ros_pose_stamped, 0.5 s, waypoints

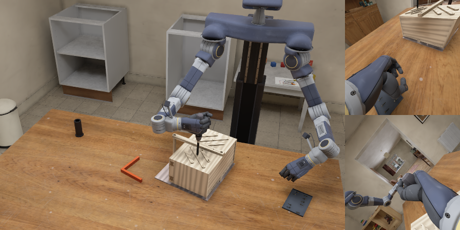R 501 -120 360, -71 70 6, 70 70 11, 0, tips 35 64 103, 20 38 68, 5 36 68, -9 33 63, -22 31 61. L 459 243 87, -29 -30 -91, -71 70 0, 4, tips 17 -33 106, 18 -61 108, 6 -43 74, -10 -40 66, -21 -39 59. Base. Camera 1864 80 1230, -81 -23 -53, -28 96 2
right_pose: {position: {x: 0.5007, y: -0.1200, z: 0.3602}, orientation: {x: -0.223, y: -0.648, z: -0.314, w: 0.658}}
right_gripper: {position: 0.0000}
right_thumb: {thumb_x: 0.0351, thumb_y: 0.0638, thumb_z: 0.1027}
right_index: {index_x: 0.0201, index_y: 0.0377, index_z: 0.0676}
right_middle: {middle_x: 0.0054, middle_y: 0.0364, middle_z: 0.0677}
right_ring: {ring_x: -0.0091, ring_y: 0.0327, ring_z: 0.0632}
right_little: {little_x: -0.0220, little_y: 0.0309, little_z: 0.0605}
left_pose: {position: {x: 0.4594, y: 0.2426, z: 0.0867}, orientation: {x: 0.376, y: -0.902, z: 0.083, w: 0.197}}
left_gripper: {position: 0.0040}
left_thumb: {thumb_x: 0.0174, thumb_y: -0.0331, thumb_z: 0.1061}
left_index: {index_x: 0.0182, index_y: -0.0609, index_z: 0.1082}
left_middle: {middle_x: 0.0061, middle_y: -0.0433, middle_z: 0.0738}
left_ring: {ring_x: -0.0100, ring_y: -0.0402, ring_z: 0.0656}
left_little: {little_x: -0.0210, little_y: -0.0394, little_z: 0.0591}
base: {forward: 0.0000, left: 0.0000, turn_left: 0.000}

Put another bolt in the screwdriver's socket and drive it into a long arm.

right_pose: {position: {x: 0.4999, y: -0.1189, z: 0.3563}, orientation: {x: -0.223, y: -0.650, z: -0.313, w: 0.656}}
right_thumb: {thumb_x: 0.0341, thumb_y: 0.0644, thumb_z: 0.1022}
right_index: {index_x: 0.0210, index_y: 0.0447, index_z: 0.0588}
right_middle: {middle_x: 0.0053, middle_y: 0.0443, middle_z: 0.0597}
right_ring: {ring_x: -0.0102, ring_y: 0.0435, ring_z: 0.0531}
right_little: {little_x: -0.0220, little_y: 0.0412, little_z: 0.0458}
left_pose: {position: {x: 0.4592, y: 0.2426, z: 0.0868}, orientation: {x: 0.376, y: -0.902, z: 0.084, w: 0.197}}
left_gripper: {position: 0.0043}
left_thumb: {thumb_x: 0.0173, thumb_y: -0.0329, thumb_z: 0.1061}
left_index: {index_x: 0.0184, index_y: -0.0612, index_z: 0.1082}
left_middle: {middle_x: 0.0058, middle_y: -0.0439, middle_z: 0.0737}
left_ring: {ring_x: -0.0100, ring_y: -0.0402, ring_z: 0.0653}
left_little: {little_x: -0.0215, little_y: -0.0394, little_z: 0.0585}
